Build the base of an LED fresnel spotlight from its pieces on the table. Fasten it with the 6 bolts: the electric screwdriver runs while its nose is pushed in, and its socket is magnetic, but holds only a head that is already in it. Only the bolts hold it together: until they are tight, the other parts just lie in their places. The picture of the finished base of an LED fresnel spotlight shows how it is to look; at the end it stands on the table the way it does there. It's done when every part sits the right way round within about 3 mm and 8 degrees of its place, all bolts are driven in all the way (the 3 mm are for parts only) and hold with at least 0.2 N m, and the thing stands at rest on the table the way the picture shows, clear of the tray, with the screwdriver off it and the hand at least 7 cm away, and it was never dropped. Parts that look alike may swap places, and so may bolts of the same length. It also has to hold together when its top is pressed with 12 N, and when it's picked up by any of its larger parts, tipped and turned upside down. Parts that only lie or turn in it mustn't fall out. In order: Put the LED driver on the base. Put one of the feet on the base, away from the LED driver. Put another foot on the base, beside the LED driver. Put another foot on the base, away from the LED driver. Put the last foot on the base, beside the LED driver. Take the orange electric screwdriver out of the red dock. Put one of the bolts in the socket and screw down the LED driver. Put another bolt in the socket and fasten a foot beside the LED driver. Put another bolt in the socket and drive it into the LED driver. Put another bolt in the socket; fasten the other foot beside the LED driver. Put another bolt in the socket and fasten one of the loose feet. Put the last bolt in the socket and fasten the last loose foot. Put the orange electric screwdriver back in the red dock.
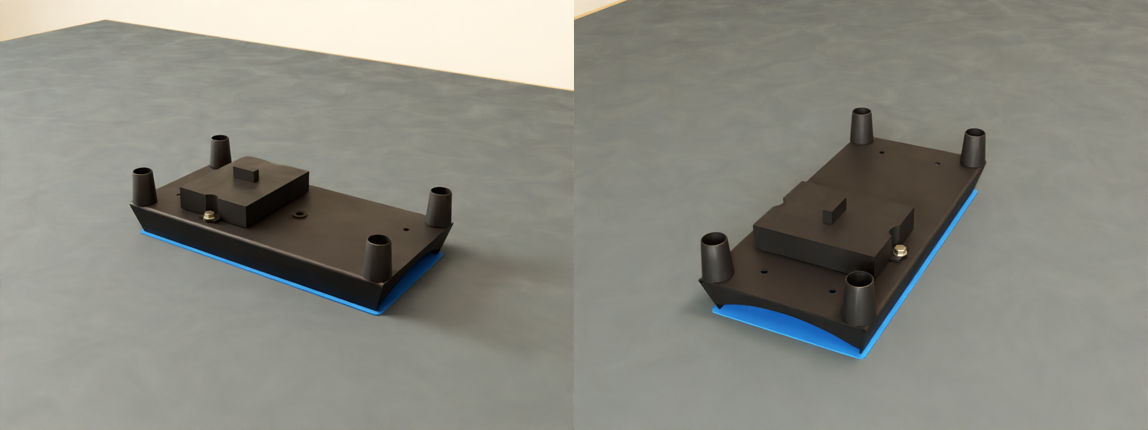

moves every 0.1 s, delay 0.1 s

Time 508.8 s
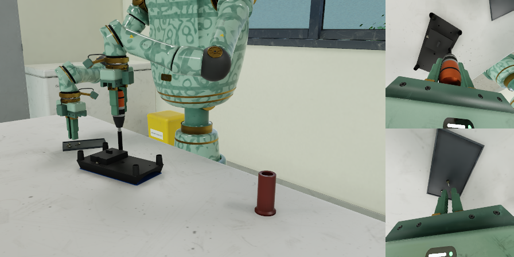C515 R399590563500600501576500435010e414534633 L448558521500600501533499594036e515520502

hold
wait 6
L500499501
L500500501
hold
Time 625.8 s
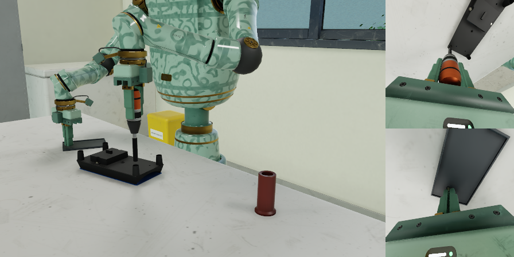C515 R393596566500600500578500438002e412533635 L465552481500600499533501594036e534515494

R503486500498505497500 L491492526
R508481499495510494500 L488489538
R517480498491519488500 L486486544501500500500
R525482497487527482500 L485485545e480493498
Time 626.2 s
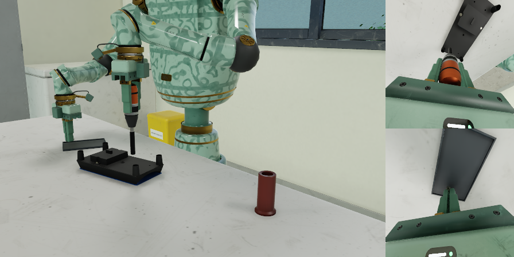C515 R395591565504600497573495432002e411533637 L462549492500600499533501594036e531513493

R533487495487532477500e516514524 L485484545
R536491494488533473500 L485484546
R539494493489533470500 L485483546
R538494494491531468500 L485483546
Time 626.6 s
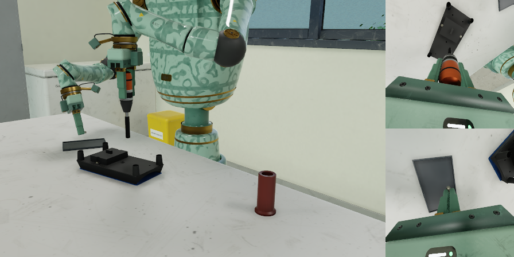C515 R408586563527592472531464412002e417538646 L455543511500600499533501594036e522509492

R538495494494529465500 L486484547501499500500e466487504
R536495494496527463500 L486486547
R536495492498524462500 L486488548
R536494491499521461500e532510504 L486492547e464491515
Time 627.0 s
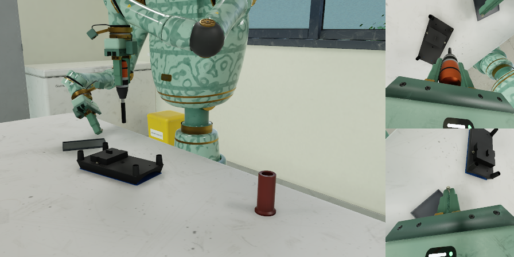C515 R423583560550568446471455416002e428543654 L449537530500600500532500595036e508503493

R534492489500518460500 L488500540
R531491487501515461500 L490507533
R526491485501510469500 L494509521
R522491485501506479500 L497508510
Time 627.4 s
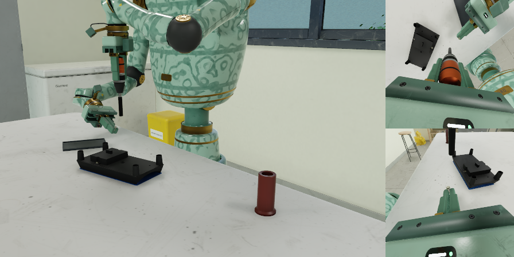C515 R438580555563534430430485430002e440547654 L444537547500600500532500595036e495502500

R515493488500503489500 L499505503500500500500
R510496492 L500501501
R504498497
hold
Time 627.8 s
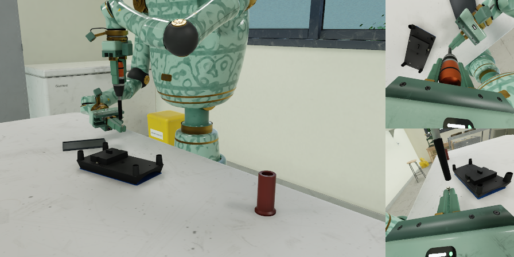C515 R444578550564521426425500434002e444548651 L443540550500600500532500595036e494504502

hold
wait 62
R500499500
R499497500
R498495499
